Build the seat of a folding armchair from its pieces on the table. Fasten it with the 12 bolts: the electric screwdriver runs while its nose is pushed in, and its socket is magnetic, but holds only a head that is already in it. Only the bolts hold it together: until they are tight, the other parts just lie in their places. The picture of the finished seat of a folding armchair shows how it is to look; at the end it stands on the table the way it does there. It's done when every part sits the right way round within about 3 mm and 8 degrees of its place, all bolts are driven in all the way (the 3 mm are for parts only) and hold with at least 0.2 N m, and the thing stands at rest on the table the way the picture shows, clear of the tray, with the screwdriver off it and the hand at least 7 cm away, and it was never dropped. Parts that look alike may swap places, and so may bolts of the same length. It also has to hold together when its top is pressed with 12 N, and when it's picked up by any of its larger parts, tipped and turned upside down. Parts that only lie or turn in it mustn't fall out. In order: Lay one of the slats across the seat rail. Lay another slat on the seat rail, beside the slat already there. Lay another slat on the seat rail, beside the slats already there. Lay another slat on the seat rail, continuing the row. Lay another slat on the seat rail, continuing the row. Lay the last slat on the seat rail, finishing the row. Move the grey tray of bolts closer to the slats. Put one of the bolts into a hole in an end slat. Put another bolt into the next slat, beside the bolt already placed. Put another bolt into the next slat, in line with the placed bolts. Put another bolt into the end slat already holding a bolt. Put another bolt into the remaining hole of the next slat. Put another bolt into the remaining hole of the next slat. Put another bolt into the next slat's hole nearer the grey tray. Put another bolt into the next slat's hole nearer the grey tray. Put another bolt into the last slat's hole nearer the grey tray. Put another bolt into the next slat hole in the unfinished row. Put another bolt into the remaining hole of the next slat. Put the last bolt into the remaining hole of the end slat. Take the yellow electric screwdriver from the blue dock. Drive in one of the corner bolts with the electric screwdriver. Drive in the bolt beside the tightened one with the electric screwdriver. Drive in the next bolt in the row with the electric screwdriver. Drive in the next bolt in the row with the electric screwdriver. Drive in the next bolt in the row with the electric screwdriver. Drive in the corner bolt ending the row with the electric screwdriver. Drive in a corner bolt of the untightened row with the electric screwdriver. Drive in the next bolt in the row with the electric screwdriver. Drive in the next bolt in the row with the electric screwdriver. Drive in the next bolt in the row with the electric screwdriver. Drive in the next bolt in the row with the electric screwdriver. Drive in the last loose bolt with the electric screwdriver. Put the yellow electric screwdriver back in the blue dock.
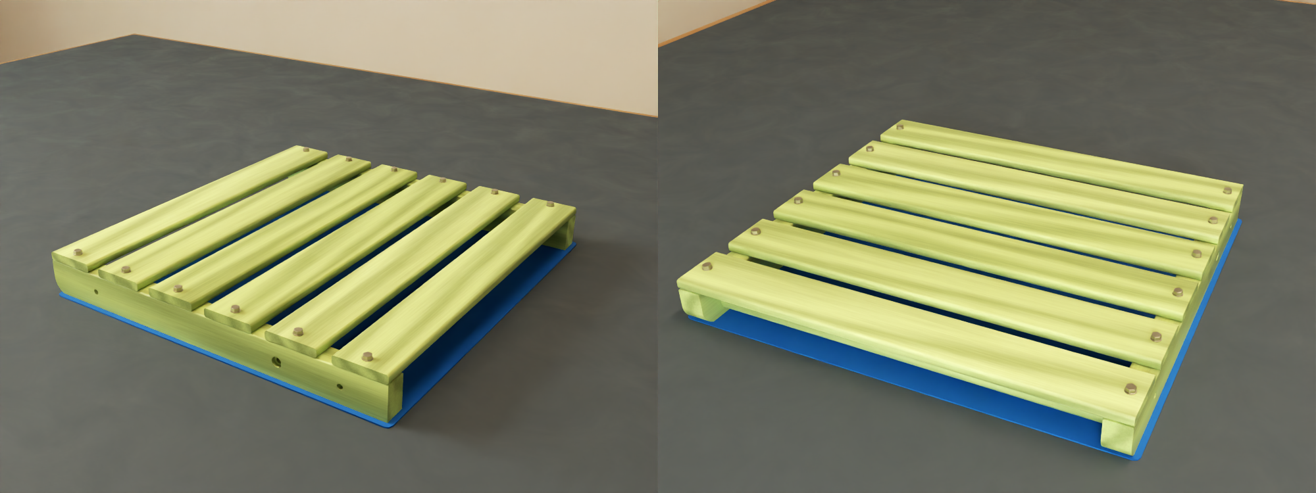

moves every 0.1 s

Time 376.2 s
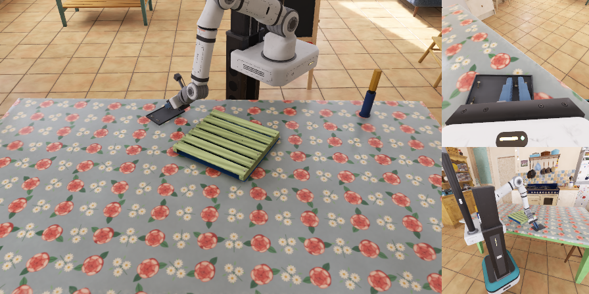C540 R441722592438561548562501579012e502599583

R501504500
R500502500
R500502500
R500502500
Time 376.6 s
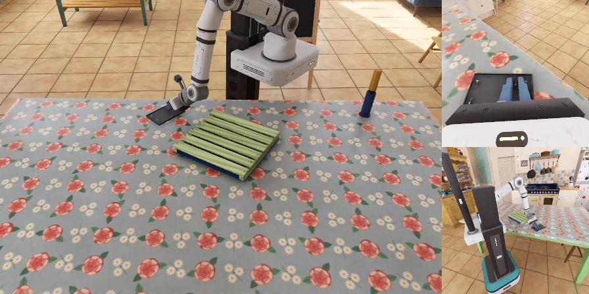C540 R441724592438561548562501579012e501600583

R501503500
R500503500
R500500500
hold
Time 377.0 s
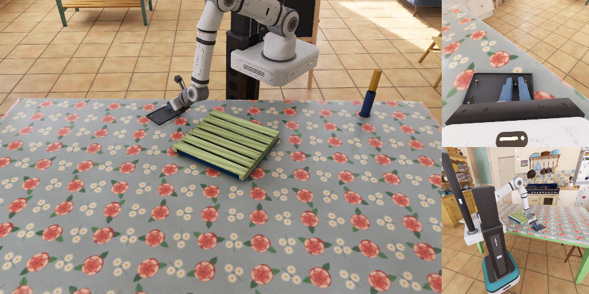C540 R442724592437561548562501579012e501600582

hold
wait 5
R500500500500500500488
hold
hold
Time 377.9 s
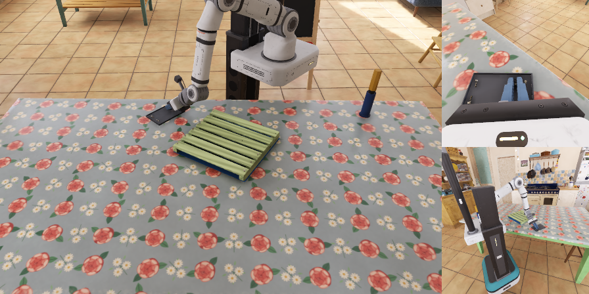C540 R442724592438561548562501579006e501600583

hold
hold
hold
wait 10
R501495500
